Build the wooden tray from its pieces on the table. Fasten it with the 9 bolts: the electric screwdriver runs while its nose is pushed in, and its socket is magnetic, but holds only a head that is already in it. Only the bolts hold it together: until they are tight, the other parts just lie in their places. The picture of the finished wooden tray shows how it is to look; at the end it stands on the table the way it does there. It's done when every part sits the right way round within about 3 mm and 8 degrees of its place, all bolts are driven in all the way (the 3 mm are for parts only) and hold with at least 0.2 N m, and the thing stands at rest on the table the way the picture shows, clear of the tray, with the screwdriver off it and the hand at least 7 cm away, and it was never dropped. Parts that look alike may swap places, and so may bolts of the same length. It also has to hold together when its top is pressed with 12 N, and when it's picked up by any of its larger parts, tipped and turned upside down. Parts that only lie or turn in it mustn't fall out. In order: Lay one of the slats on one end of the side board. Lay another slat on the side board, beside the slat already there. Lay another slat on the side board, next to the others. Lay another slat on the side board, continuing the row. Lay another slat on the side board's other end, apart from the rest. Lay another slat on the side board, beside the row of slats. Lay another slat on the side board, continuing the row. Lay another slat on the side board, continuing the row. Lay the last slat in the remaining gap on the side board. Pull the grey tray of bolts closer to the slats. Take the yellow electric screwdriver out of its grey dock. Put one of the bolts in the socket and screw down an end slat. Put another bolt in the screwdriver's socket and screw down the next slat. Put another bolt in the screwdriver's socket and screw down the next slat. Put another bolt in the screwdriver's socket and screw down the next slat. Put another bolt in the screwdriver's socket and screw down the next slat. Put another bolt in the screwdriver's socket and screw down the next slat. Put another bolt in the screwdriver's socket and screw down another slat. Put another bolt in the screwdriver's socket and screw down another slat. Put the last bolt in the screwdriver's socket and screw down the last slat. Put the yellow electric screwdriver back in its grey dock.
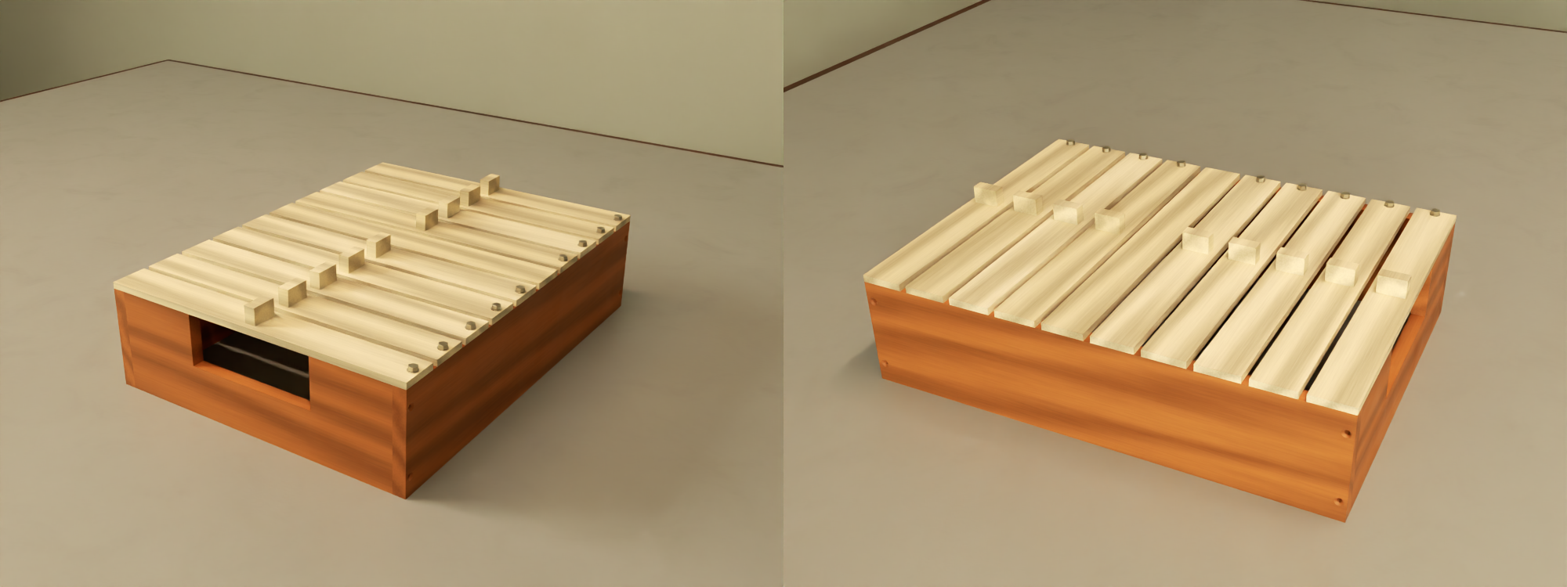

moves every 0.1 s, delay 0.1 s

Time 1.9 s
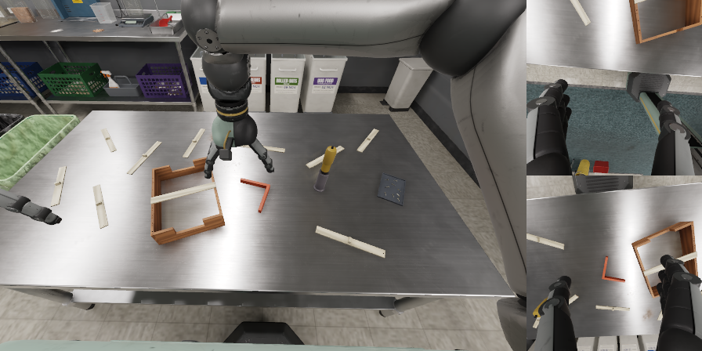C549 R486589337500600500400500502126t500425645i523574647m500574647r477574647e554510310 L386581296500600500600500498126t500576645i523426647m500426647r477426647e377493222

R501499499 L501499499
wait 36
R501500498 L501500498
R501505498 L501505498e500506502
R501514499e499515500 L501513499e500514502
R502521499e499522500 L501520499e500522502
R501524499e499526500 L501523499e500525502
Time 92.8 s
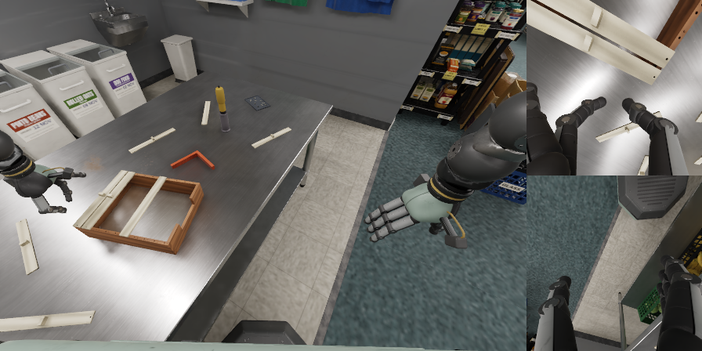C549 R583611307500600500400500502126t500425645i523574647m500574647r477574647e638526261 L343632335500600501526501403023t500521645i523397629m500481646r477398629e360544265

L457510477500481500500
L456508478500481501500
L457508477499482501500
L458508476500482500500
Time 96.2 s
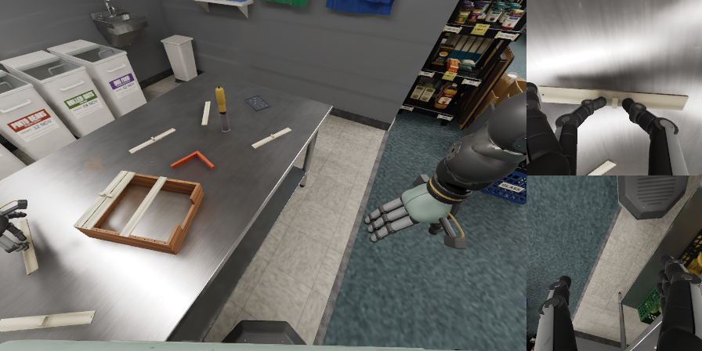C549 R583611307500600500400500502126t500425645i523574647m500574647r477574647e638526261 L311654317500600500570500429023t500521645i523397629m500481646r477398629e362555269

Lt500496500m500504500
hold
Lt500496500m500504500
Lt500496500m500505500
Lt500496500
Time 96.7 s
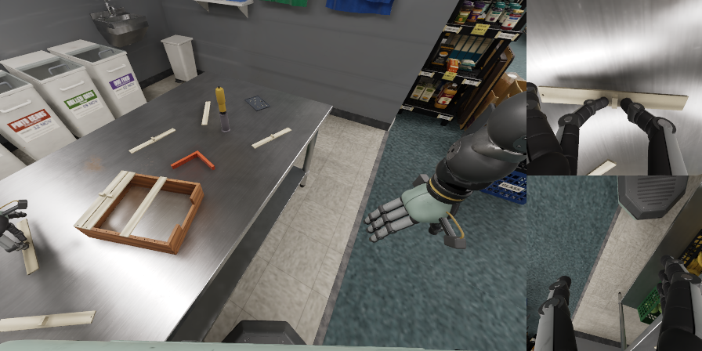C549 R583611307500600500400500502126t500425645i523574647m500574647r477574647e638526261 L311654317500600500570500429015t500518645i523397629m500485646r477398629e362555268

Lt500496500m500505500
Lt500496500m500505500
Lt500496500m500505500
Lt500496500m500501500
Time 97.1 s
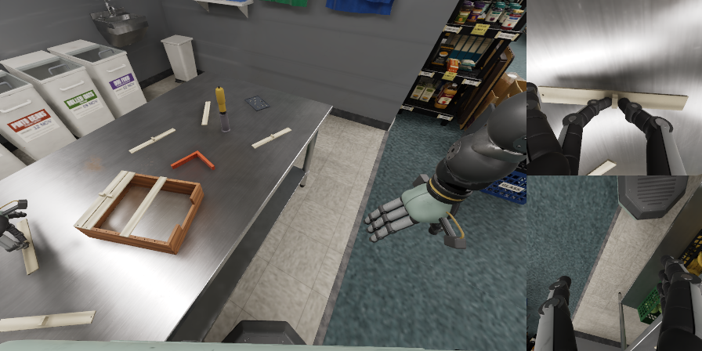C549 R583611307500600500400500502126t500425645i523574647m500574647r477574647e638526261 L311654317500600500570500429007t500514645i523397629m500490647r477398629e362555268

Lt500498499m500504498
L500500499t500494497i500503503m500511495r500503503
Lt500490495i500506505m500518491r500505504
Lt500488495i500506505m500519491r500506505
Li500506505r500506505
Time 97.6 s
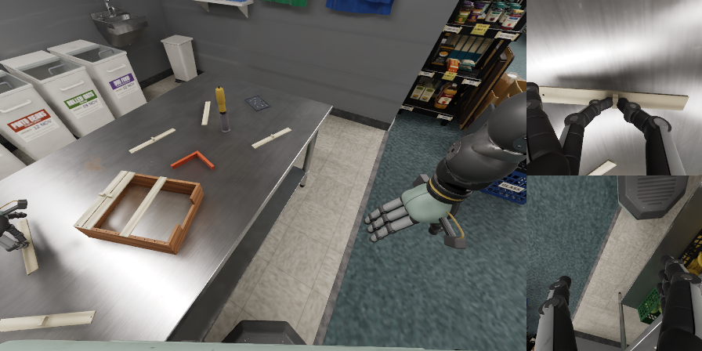C549 R583611307500600500400500502126t500425645i523574647m500574647r477574647e638526261 L311654317500600500570500429003t500512644i523401632m500492646r477401632e362555269

Li500506505r500506505
Li500507505r500507505
Li500507505r500507504
Li500507504r500507504
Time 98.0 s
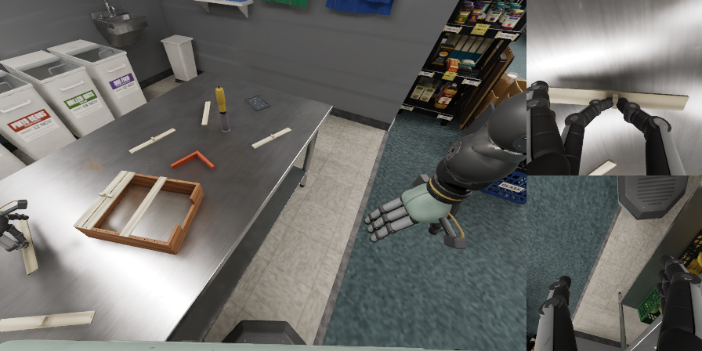C549 R583611307500600500400500502126t500425645i523574647m500574647r477574647e638526261 L311654317500600500570500429003t500512644i523408638m500492646r477409638e362555269

Li500507504r500507504
Li500506503r500507504
Li500506503r500507504
L501499499i500505503r500506503
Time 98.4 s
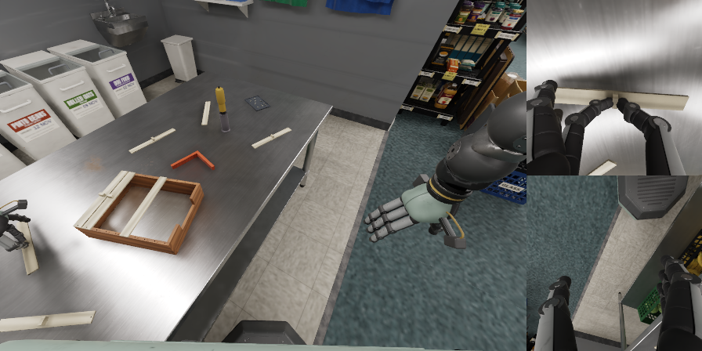C549 R583611307500600500400500502126t500425645i523574647m500574647r477574647e638526261 L311654317500600500570500429003t500512644i523416642m500492646r477417643e362555269

L501496499i500505502
L501491499
L502484500500504500500
L504478501500509500500r500501500
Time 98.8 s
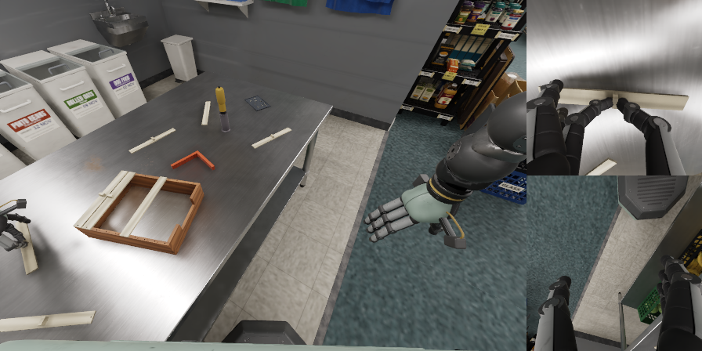C549 R583611307500600500400500502126t500425645i523574647m500574647r477574647e638526261 L311652317500600500570500428003t500512644i523422645m500492646r477421645e361553268

L508475503500519500500
L513475504500529500500
L518477506500537500500
L522478507500542500500
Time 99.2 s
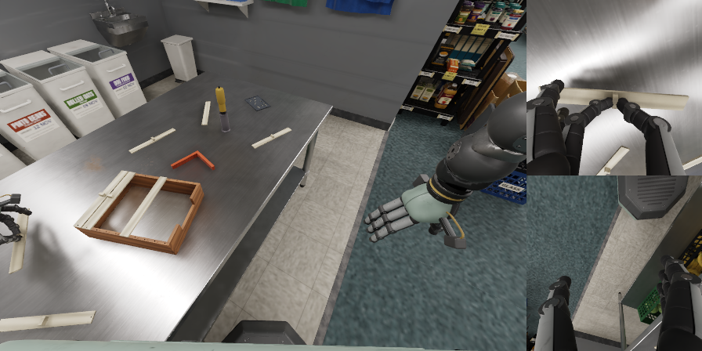C549 R583611307500600500400500502126t500425645i523574647m500574647r477574647e638526261 L315642319500600500542501409003t500512644i523422645m500492646r477423645e359549263

L524480509500543500500
L526482509500544500500
L527484510499544500500
L528485511499545500500
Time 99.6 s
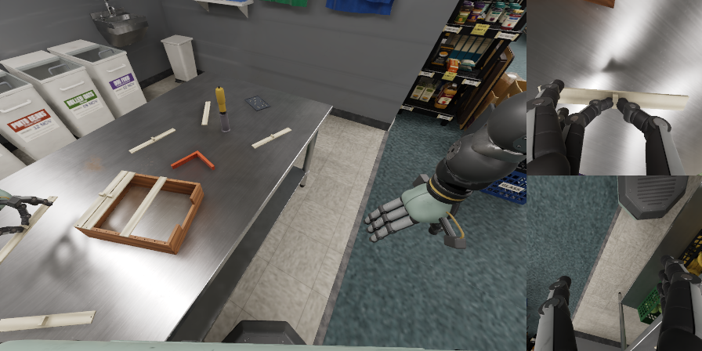C549 R583611307500600500400500502126t500425645i523574647m500574647r477574647e638526261 L325634323499600501478500402003t500512644i523422645m500492646r477422645e358546260

L529486513500546499500
L529488513500547499500
L529489512500546500500e503491507
L530490511500546500500
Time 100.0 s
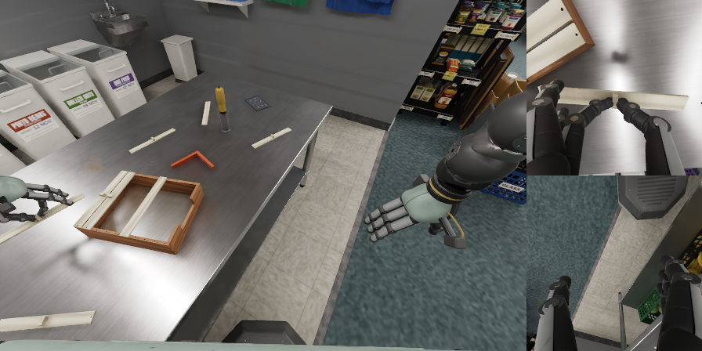C549 R583611307500600500400500502126t500425645i523574647m500574647r477574647e638526261 L337629329500600500421500439003t500512644i523422645m500492646r477422645e359544261

L530490512500545499500m500517492
L530491511500545499500
L530491512500546500500
L530491513500546500500e507490513
